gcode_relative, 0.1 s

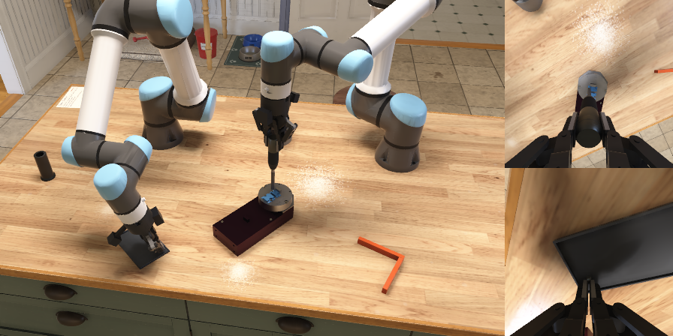R 589 -265 30, -15 23 -96, -84 -54 0, 2. L 376 26 266, 0 -1 -100, 50 87 0, 30. Camera 1408 142 1025, -76 -13 -64, -16 99 -1

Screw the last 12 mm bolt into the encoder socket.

T1 G91 G1 X0.0 Y0.2 Z1.0 A0.0 B0.0 C0.0 S0.0
T2 G91 G1 X-1.1 Y0.3 Z-0.5 A0.0 B0.0 C0.0 S0.0
